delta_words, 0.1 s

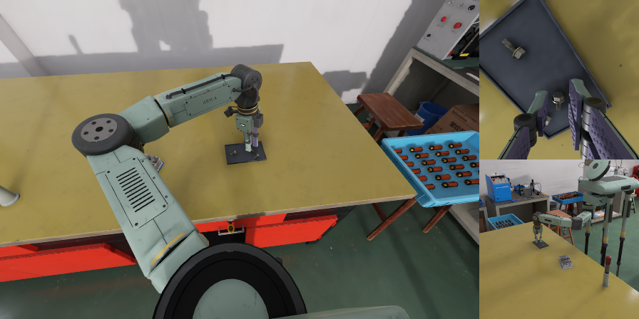R 39 508 490, 9 99 -4, 45 0 90, 20. Base. Camera 546, 0 77 63, 100 0 0

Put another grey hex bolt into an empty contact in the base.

R down 10 near 1 tipaway 0
